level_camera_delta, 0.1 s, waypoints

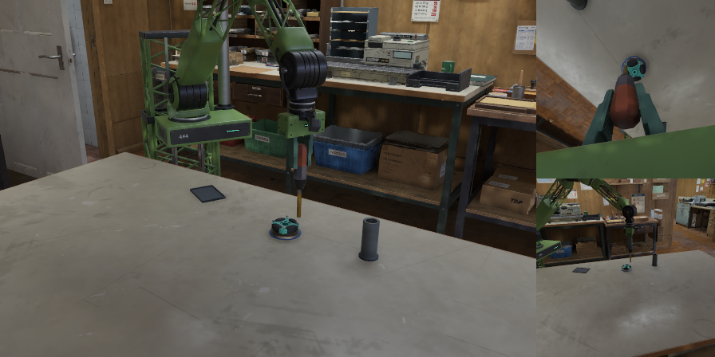R 82 408 1171, 0 100 1, -84 0 -54, 31. Base. Camera 599, 0 35 94, 100 0 0

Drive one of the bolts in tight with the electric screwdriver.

R500499500500500500469 B500500500
